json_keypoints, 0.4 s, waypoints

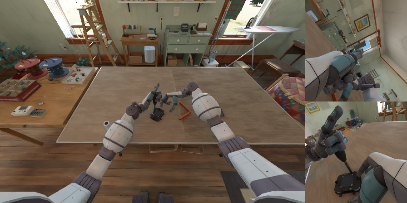R 654 -110 826, -61 43 -67, 66 74 -13, 46, tips 22 12 152, 21 103 153, 9 54 93. L 647 -89 958, -9 -99 14, -100 9 -2, 0, tips 87 -116 98, 31 -45 90, 7 -41 79. Base. Head 0 50. Camera 160 0 1491, 64 0 -77, 0 -100 0
{"right": {"points": [726.5, -161.9, 905.8, 631.8, -134.6, 829.7, 675.6, -86.0, 821.3], "thumb": [21.6, 12.3, 151.6], "index": [21.0, 103.2, 152.9], "middle": [8.9, 54.2, 93.3]}, "left": {"points": [658.4, 28.9, 941.6, 637.5, -88.5, 958.3, 657.4, -90.3, 958.6], "thumb": [87.0, -116.1, 97.8], "index": [31.0, -44.5, 90.1], "middle": [7.0, -40.8, 79.2]}, "base": [0.0, 0.0, 0.000], "head": [0.000, 0.874]}

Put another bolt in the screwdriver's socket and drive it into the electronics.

{"right": {"points": [727.8, -162.1, 905.9, 632.9, -135.0, 829.9, 676.9, -86.0, 821.5], "thumb": [21.6, 12.0, 151.6], "index": [21.0, 103.4, 152.9], "middle": [8.9, 54.5, 92.7]}, "left": {"points": [659.2, 30.6, 931.5, 638.5, -86.5, 950.7, 658.4, -88.3, 950.9], "thumb": [83.3, -118.0, 98.2], "index": [30.9, -45.2, 85.8], "middle": [7.0, -42.7, 73.2]}, "base": [0.1, 0.1, 0.000], "head": [0.002, 0.876]}
